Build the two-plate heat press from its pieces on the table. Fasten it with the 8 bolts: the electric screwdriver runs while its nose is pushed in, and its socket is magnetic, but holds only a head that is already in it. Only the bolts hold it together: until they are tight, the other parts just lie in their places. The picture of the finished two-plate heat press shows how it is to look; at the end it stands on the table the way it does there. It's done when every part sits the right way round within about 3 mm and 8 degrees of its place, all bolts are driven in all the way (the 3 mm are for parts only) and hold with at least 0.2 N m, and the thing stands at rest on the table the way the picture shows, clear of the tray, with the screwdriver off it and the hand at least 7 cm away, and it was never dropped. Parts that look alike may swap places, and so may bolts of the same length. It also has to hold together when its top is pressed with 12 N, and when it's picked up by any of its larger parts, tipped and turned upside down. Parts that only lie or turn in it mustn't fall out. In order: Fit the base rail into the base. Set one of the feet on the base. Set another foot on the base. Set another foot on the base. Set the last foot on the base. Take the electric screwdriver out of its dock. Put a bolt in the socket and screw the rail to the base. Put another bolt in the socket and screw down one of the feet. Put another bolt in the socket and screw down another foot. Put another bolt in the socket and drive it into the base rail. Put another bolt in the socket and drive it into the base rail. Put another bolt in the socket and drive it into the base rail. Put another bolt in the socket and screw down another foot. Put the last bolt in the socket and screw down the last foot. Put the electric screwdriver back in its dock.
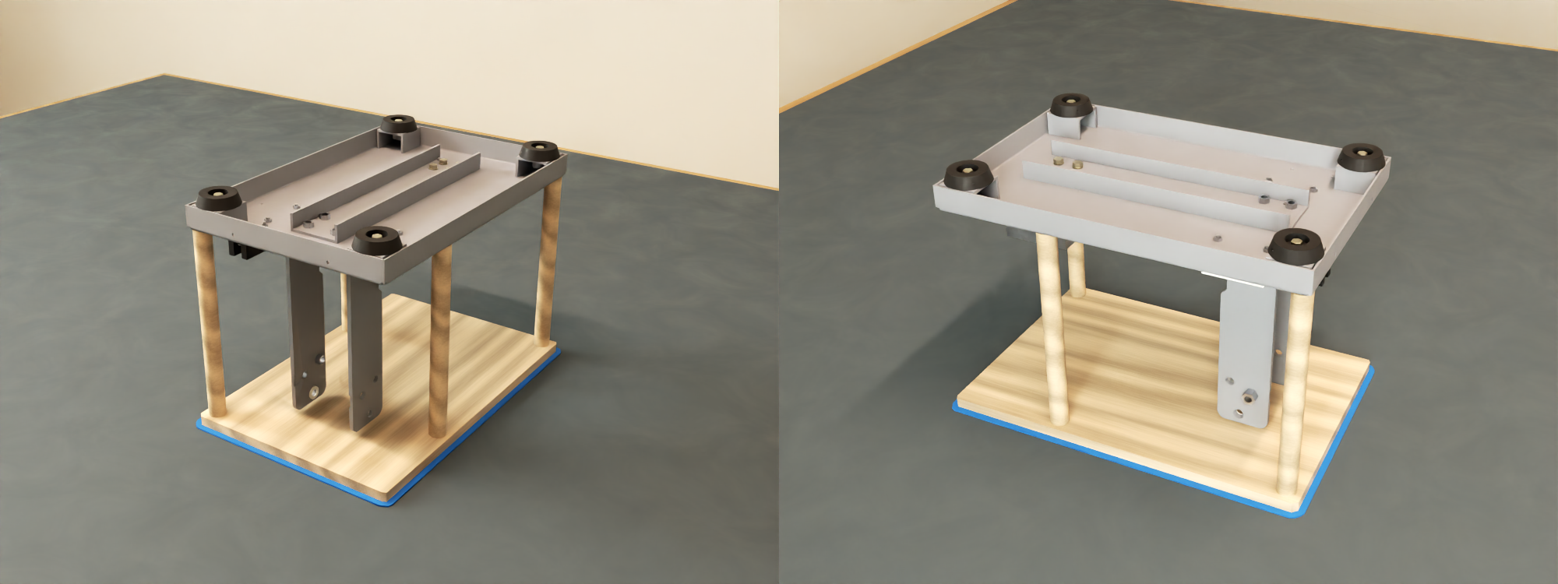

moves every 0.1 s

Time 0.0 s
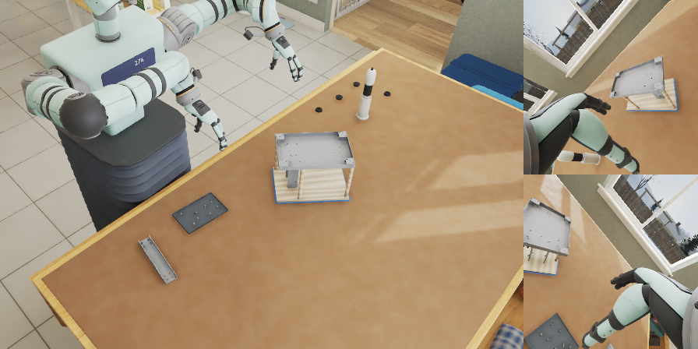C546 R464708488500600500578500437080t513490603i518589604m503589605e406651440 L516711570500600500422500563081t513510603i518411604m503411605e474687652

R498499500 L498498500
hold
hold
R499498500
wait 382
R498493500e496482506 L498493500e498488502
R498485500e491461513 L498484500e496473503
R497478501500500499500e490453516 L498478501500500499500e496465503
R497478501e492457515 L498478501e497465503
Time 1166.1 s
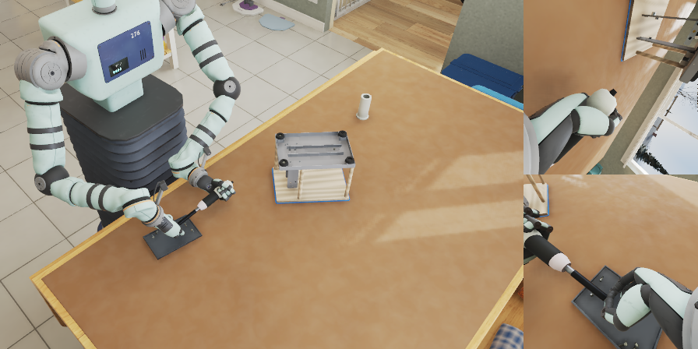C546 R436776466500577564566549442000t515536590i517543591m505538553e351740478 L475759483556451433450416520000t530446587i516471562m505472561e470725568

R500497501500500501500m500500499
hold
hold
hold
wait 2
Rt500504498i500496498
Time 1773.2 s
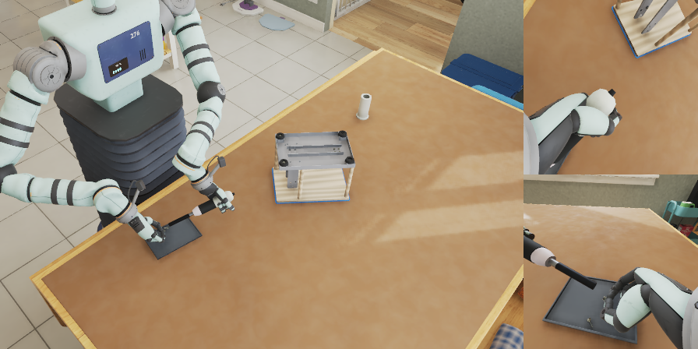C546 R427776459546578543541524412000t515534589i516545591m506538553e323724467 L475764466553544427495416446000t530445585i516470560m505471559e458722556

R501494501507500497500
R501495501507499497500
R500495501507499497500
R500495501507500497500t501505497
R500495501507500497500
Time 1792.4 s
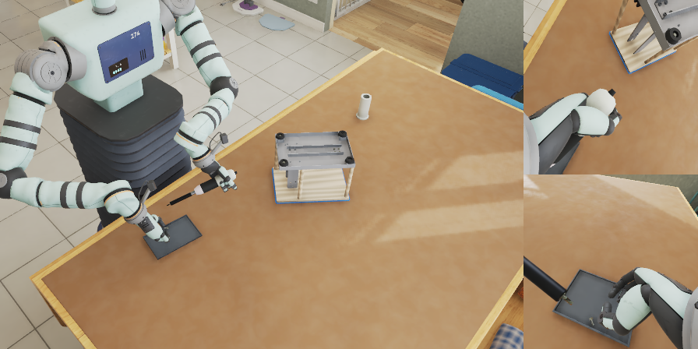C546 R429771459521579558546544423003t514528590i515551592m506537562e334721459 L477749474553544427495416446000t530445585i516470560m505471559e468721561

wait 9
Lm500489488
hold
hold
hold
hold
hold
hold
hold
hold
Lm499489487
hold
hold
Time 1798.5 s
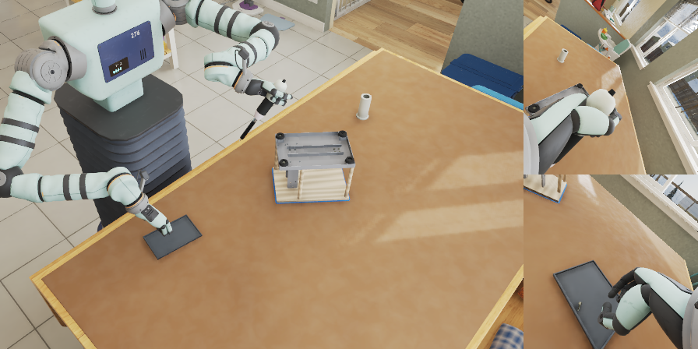C546 R426772459499598519582512444003t514528590i515551592m506537562e333719458 L517684493560513421432455442000t530445585i516470560m505471559e501684579

R497498503488487500500 L546500526503503487500e509517540
R497498503490489500500 L546499526503503487500
R497499502492491500500 L545499526502503487500
R498499501495494500500 L546499526502503487500e502509536
R499499501498498500500 L547499525502503487500
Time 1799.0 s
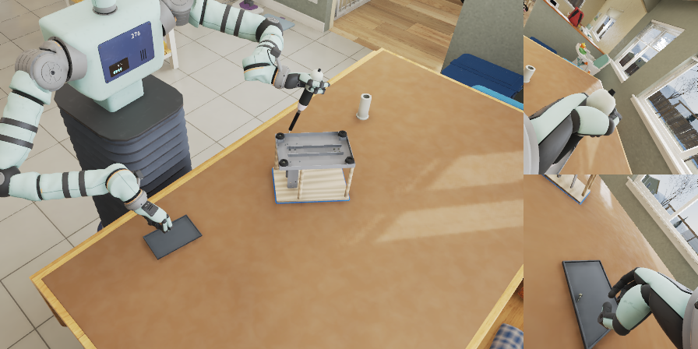C546 R425772460497600502591504459003t514528590i515551592m506537562e332718457 L543684506557503418420476444000t530445585i516470560m505471559e504691600

L546502525502503487500
L546506525503503487500e498506526
L541514523503503488500
L534522520502503489500
L524521515502502491500
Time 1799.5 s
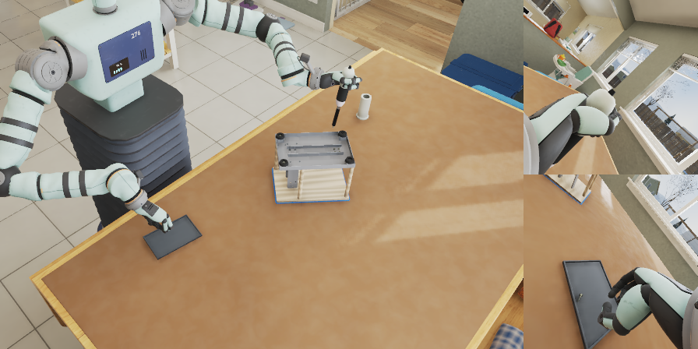C546 R425772460497600502591503459003t514528590i515551592m506537562e332718457 L566690518551494414414499449000t530445585i516470560m505471559e502696613

L515514510501501494500
L507506505m499489488
hold
hold
L498498500501500500500t497491495
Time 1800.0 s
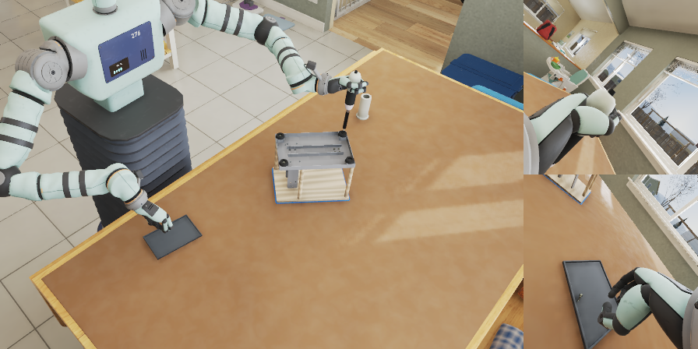C546 R425772460497600502591504459003t514528590i515551592m506537562e332718457 L570694521550492414414504450000t530445585i516470560m504471559e501698614

hold
hold
Lm500490487
hold
Lm501490487
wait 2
Li502492481
Lt498491493
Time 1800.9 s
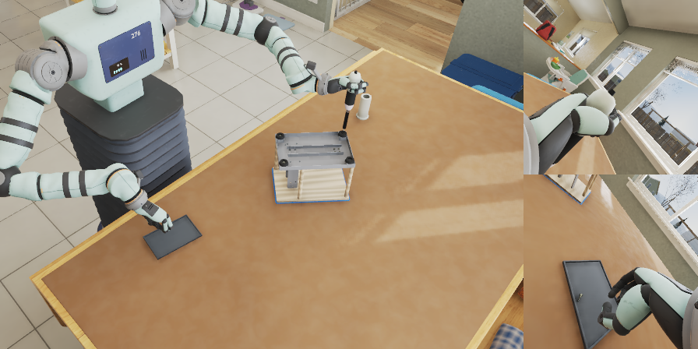C546 R425772460497600502591504459003t514528590i515551592m506537562e332718457 L570695521550493414414504450000t530446586i517470560m505471559e501698614

hold
Lm500489488
Lt498491494
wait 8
Lt499491494
hold
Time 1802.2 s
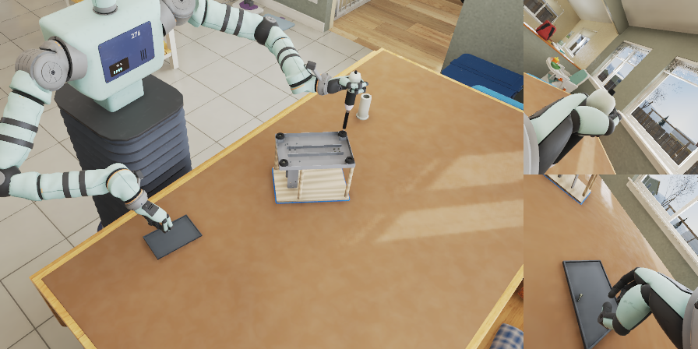C546 R425772460497600502591504459003t514528590i515551592m506537562e332718457 L570695521550493414414504450000t531445585i517470560m505471559e501698614

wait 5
Li501492481
hold
hold
Lt497491495
hold
hold
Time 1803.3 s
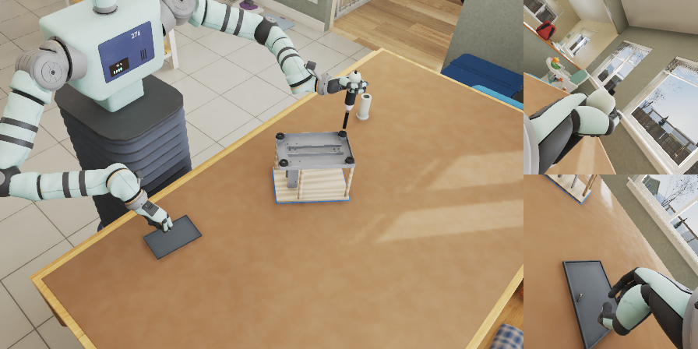C546 R425772460497600502591504459003t514528590i515551592m506537562e332718457 L570695521550493414414504450000t531445586i517470560m505471559e501698614

Lm499490487
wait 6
Lm500489488
hold
hold
hold
Lt498491493m501489488
hold
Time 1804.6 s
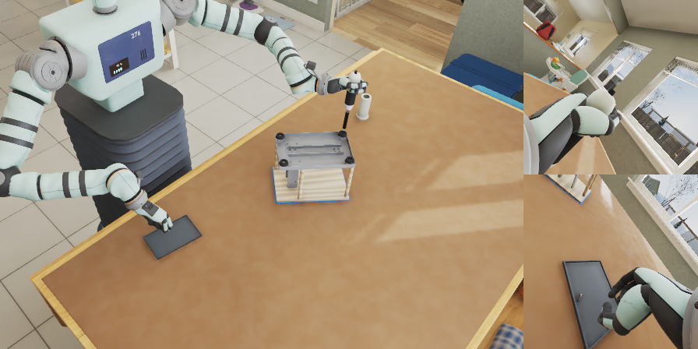C546 R425772460497600502591504459003t514528590i515551592m506537562e332718457 L570695521550493414414504450000t530445586i516470560m505471559e501698614

hold
hold
hold
hold
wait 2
Lt498492495
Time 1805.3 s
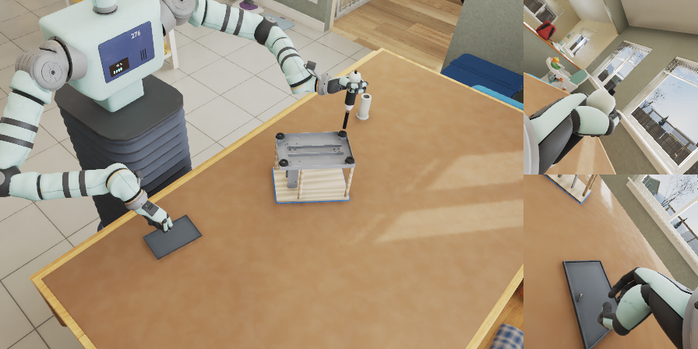C546 R425772460497600502591504459003t514528590i515551592m506537562e332718457 L570695521550493414414504450000t530445585i517470560m505471559e501698614

hold
Lm499490487
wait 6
Lm500489488
hold
hold
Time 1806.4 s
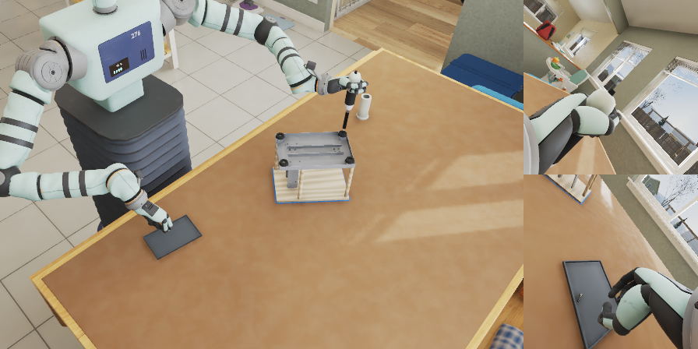C546 R425772460497600502591504459003t514528590i515551592m506537562e332718457 L570695521550493414414504450000t530445585i517470560m504471559e501698614

hold
hold
Lm501489488
hold
hold
hold
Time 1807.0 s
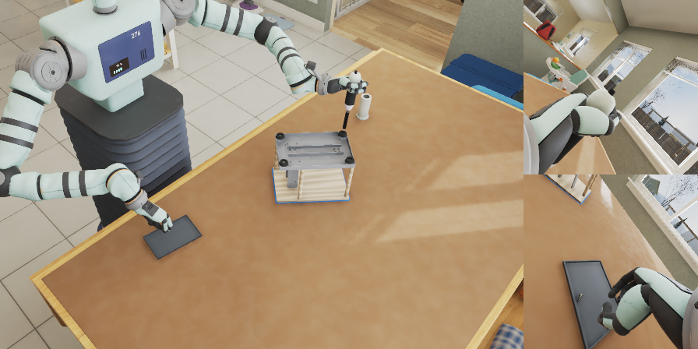C546 R425772460497600502591504459003t514528590i515551592m506537562e332718457 L570695521550493414414504450000t530445585i517470560m505471559e501698614

hold
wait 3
Lt497491495m499490487
hold
hold
hold
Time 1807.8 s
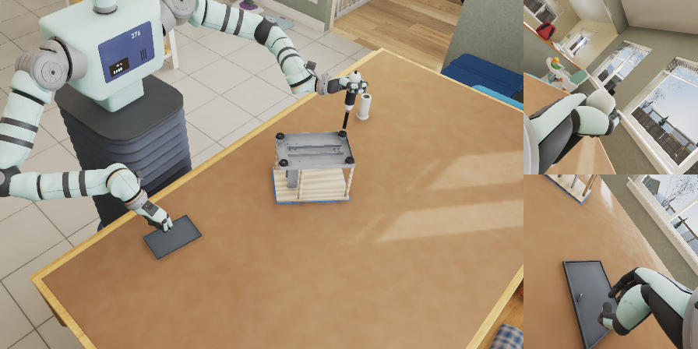C546 R425772460497600502591504459003t514528590i515551592m506537562e332718457 L570695521550493414414504450000t530445586i516470560m504471559e501698614

hold
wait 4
Lm501489488
Lt498491494
hold
hold
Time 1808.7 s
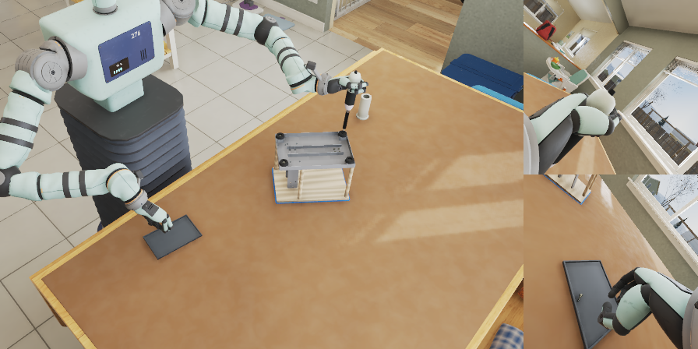C546 R425772460497600502591504459003t514528590i515551592m506537562e332718457 L570695521550493414414504450000t530445586i516470560m505471559e501698614

Lt498491493
hold
hold
hold
Lm500489488
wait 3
Lm499490488
hold
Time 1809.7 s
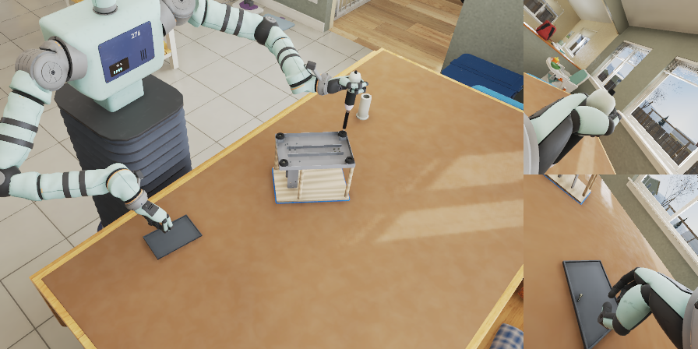C546 R425772460497600502591504459003t514528590i515551592m506537562e332718457 L570695521550493414414504450000t530445585i516470560m504471559e501698614

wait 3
Lt499492495
hold
hold
Lm500490487
hold
hold
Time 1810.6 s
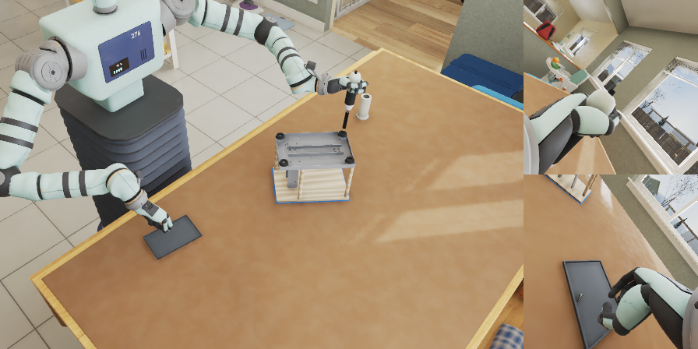C546 R425772460497600502591504459003t514528590i515551592m506537562e332718457 L570695521550493414414504450000t531445585i517470560m504471559e501698614

Lm501489488
hold
hold
hold
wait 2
Lt497491495
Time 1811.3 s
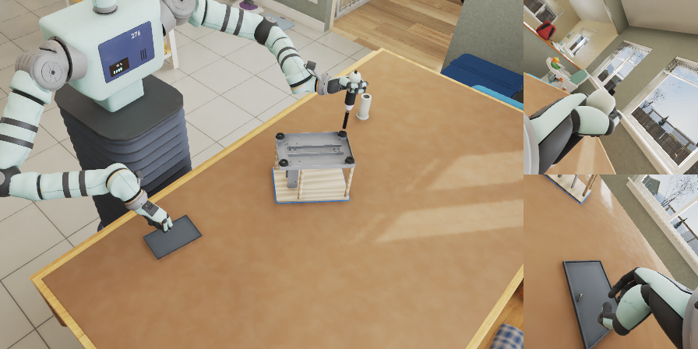C546 R425772460497600502591504459003t514528590i515551592m506537562e332718457 L570695521550493414414504450000t531445586i517470560m505471559e501698614

hold
hold
Lm499489487
hold
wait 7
Lt498491493m501489488
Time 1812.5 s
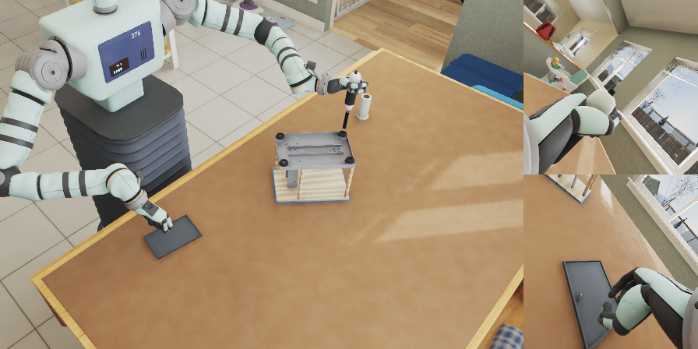C546 R425772460497600502591504459003t514528590i515551592m506537562e332718457 L570695521550493414414504450000t530445586i516470560m504471559e501698614

hold
hold
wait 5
Lt498492495
Lm499490487
hold
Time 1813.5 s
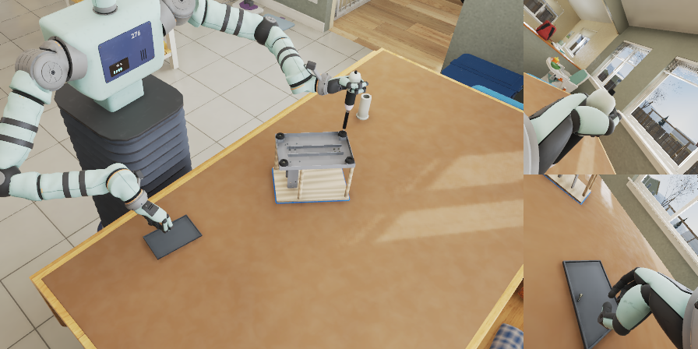C546 R425772460497600502591504459003t514528590i515551592m506537562e332718457 L570695521550493414414504450000t530445585i517470560m505471559e501698614

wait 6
Lm501489488
hold
hold
hold
hold
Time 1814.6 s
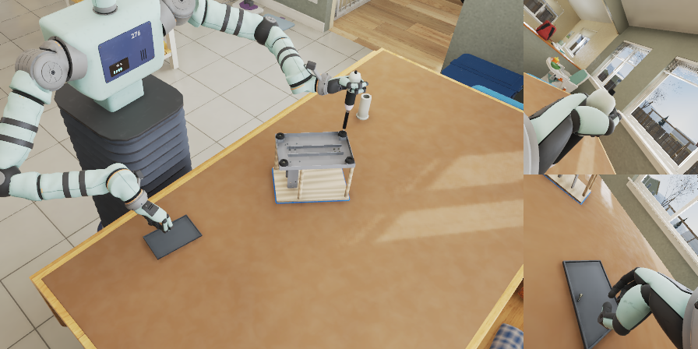C546 R425772460497600502591504459003t514528590i515551592m506537562e332718457 L570695521550493414414504450000t530445585i517470560m505471559e501698614

hold
hold
hold
Lm500489488
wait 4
Lm499490487
hold
hold
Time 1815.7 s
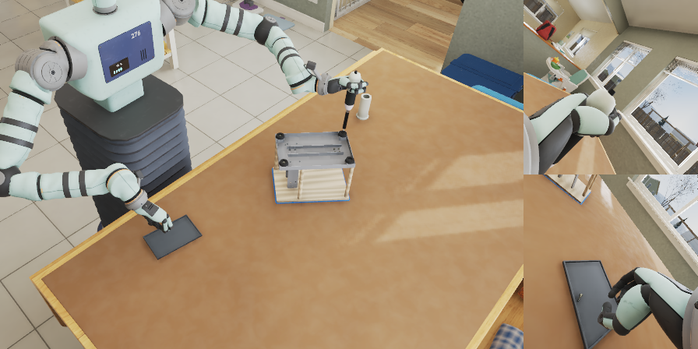C546 R425772460497600502591504459003t514528590i515551592m506537562e332718457 L570695521550493414414504450000t530445585i517470560m504471559e501698614

hold
hold
hold
Lm500489488
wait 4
Lm501489488
hold
hold
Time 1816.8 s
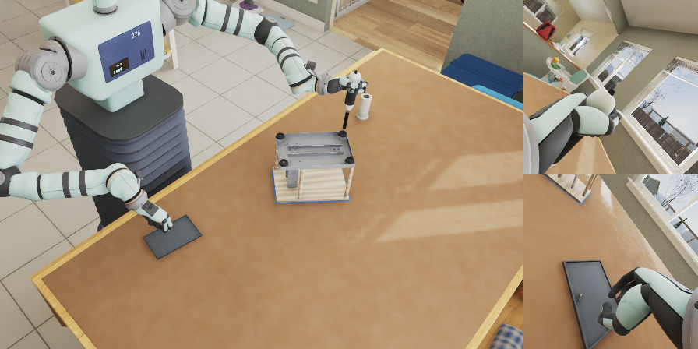C546 R425772460497600502591504459003t514528590i515551592m506537562e332718457 L570695521550493414414504450000t530445585i517470560m505471559e501698614

hold
hold
hold
hold
hold
hold
hold
Lm499490487
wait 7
Lm501489488
hold
hold
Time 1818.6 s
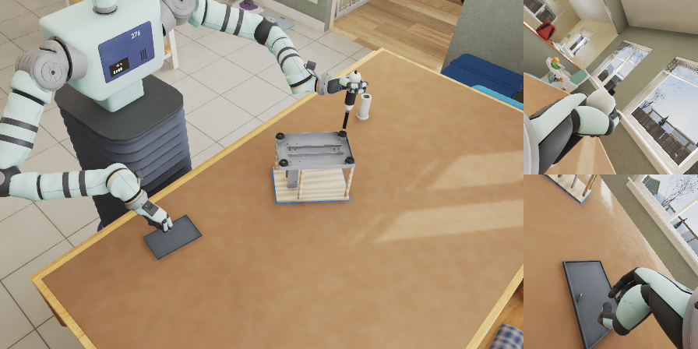C546 R425772460497600502591504459003t514528590i515551592m506537562e332718457 L570695521550493414414504450000t530445585i517470560m505471559e501698614

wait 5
Lm500489488
hold
hold
hold
hold
Lm499489488
hold
hold
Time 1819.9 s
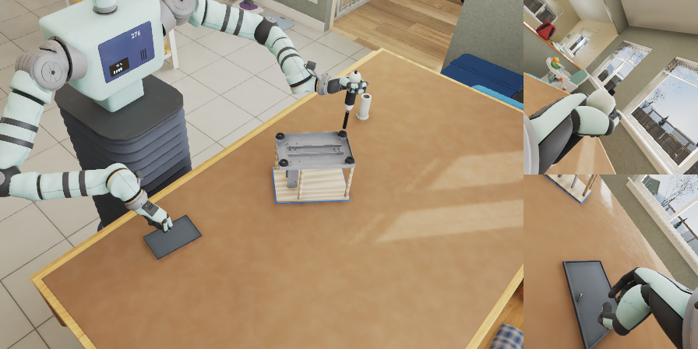C546 R425772460497600502591504459003t514528590i515551592m506537562e332718457 L570695521550493414414504450000t530445585i516470560m504471559e501698614

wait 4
Lm500490487
hold
hold
Lm501489488
hold
hold
hold
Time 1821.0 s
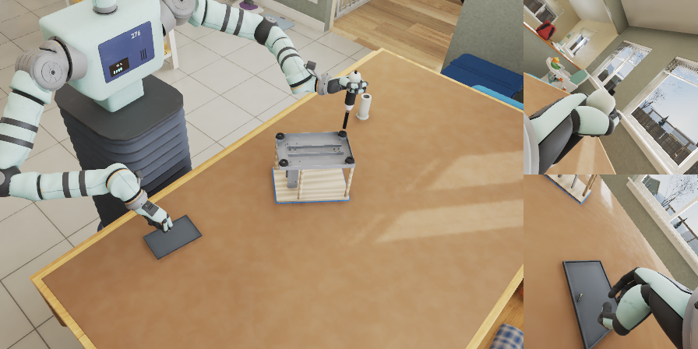C546 R425772460497600502591504459003t514528590i515551592m506537562e332718457 L570695521550493414414504450000t530445585i517470560m505471559e501698614

hold
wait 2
L498499501
L497501501500500499500
L496503501
L497503501
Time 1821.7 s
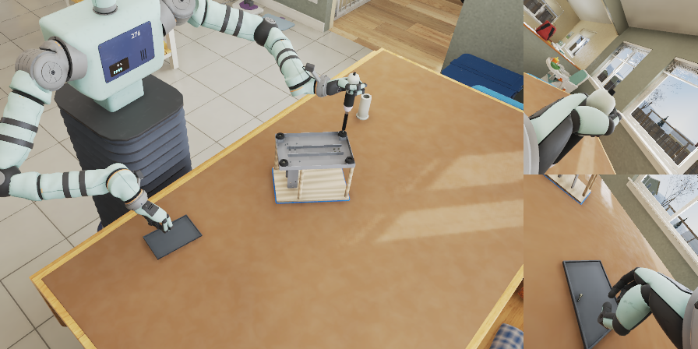C546 R425772460497600502591504459003t514528590i515551592m506537562e332718457 L570696521550492414414505450000t530445585i517470560m505471559e501699614

L499502501m500490487e500499498
L499501501
hold
L499500501
Lm499489488
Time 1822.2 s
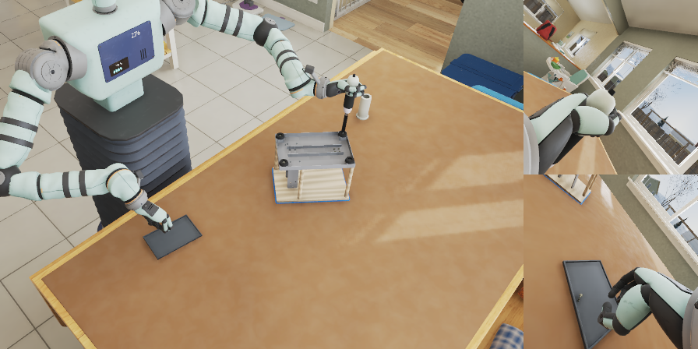C546 R425772460497600502591504459003t514528590i515551592m506537562e332718458 L570698521550492414414505450000t530445585i517470560m505471559e501700614

L499499501
L498499500
L498500500
L499499501
hold
hold
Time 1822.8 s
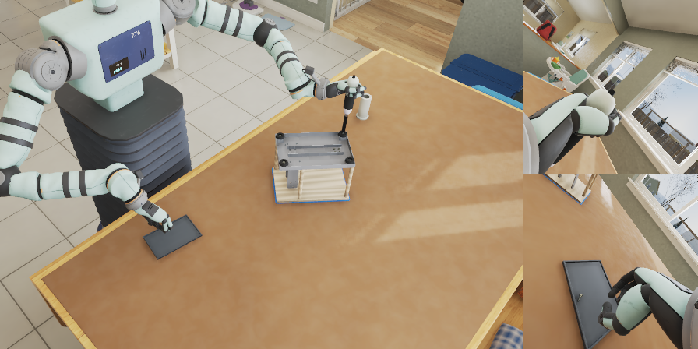C546 R425772460497600502591504459003t514528590i515551592m506537562e332718458 L570698521550492414414505450000t530445585i516470560m504471559e501700614

Lm501489488
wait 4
L499499501
L499501501
L498503500i502492481
L498503500
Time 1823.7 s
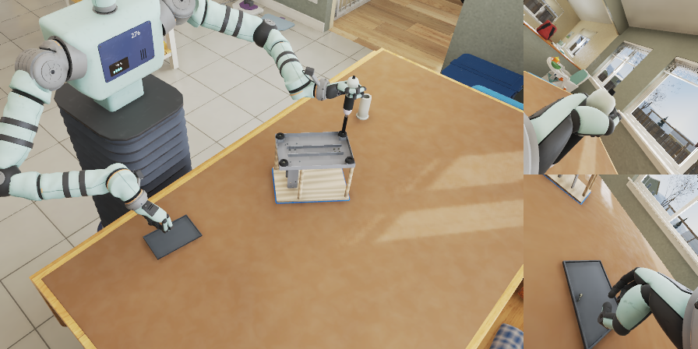C546 R425772460497600502591504459003t514528590i515551592m506537562e332718458 L570699521550492414414505450000t530445585i517470560m505471559e501700614

L499504501
hold
L500503500m499490487
hold
hold
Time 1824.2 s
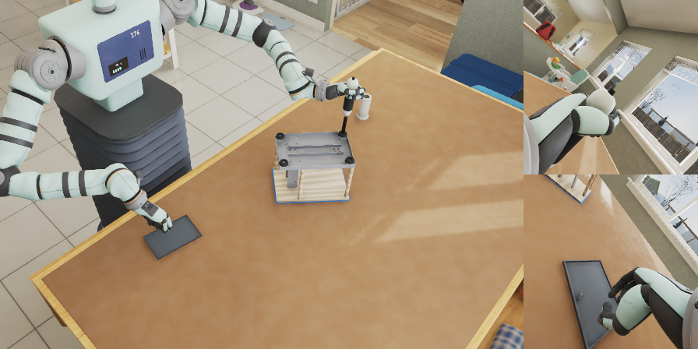C546 R425772460497600502591503459003t514528590i515551592m506537562e332718458 L570700521550493414414505450000t531445585i517470560m505471559e500701613

L499502501e496510498
L499503502
L500504502
hold
hold
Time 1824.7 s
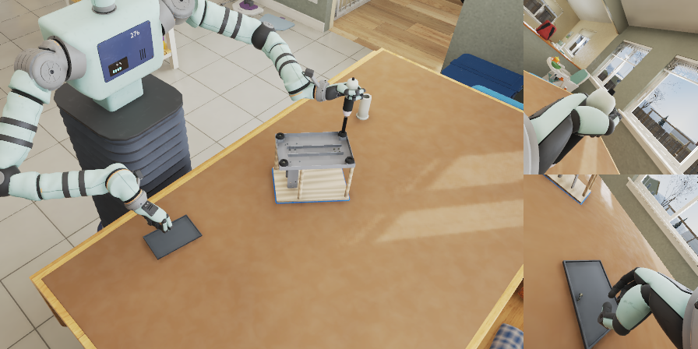C546 R425772460497600502591503459003t514528590i515551592m506537562e332718458 L569701521550493414414505450000t531445585i517470560m504471559e500703613

L500503502
L500504502i501492481
hold
hold
hold
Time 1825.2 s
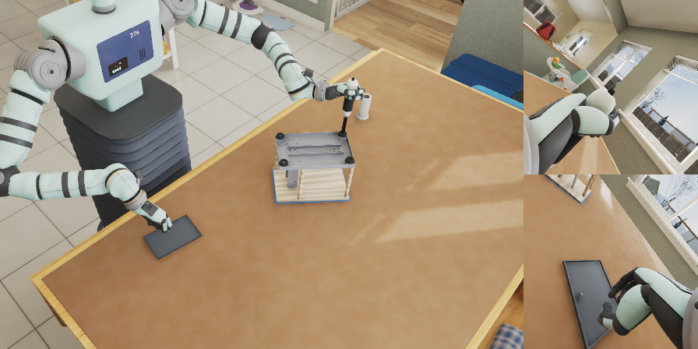C546 R425772460497600502591503459003t514528590i515551592m506537562e332718458 L569701521550493414414505450000t531445585i517470560m504471559e500703613

Lm500489487
hold
hold
hold
hold
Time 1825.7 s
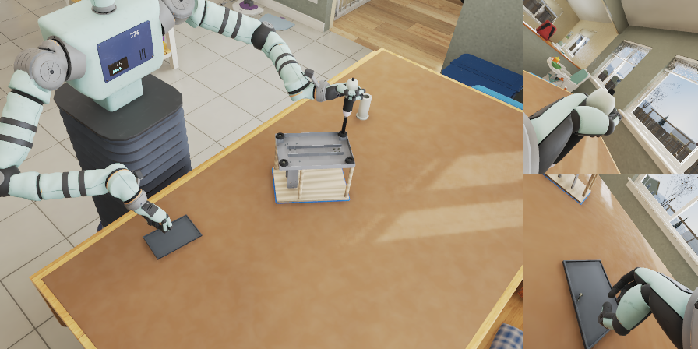C546 R425772460497600502591503459003t514528590i515551592m506537562e332718458 L569701521550493414414505450000t531445585i517470560m505471559e500703613

L500504501
hold
hold
hold
hold
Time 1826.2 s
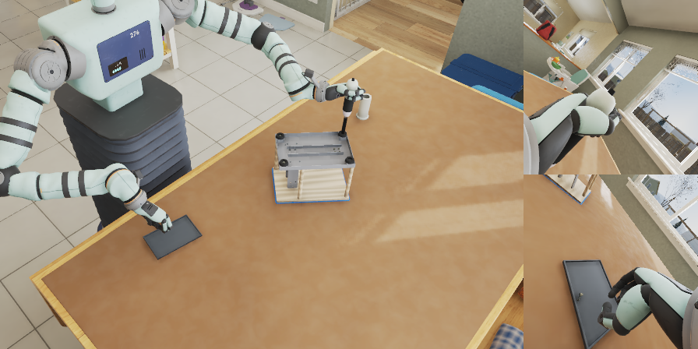C546 R425772460497600502591503459003t514528590i515551592m506537562e332718458 L569701521550493414414505450000t531445585i517470560m505471559e500703613

hold
L499504502
Li500492482
hold
hold
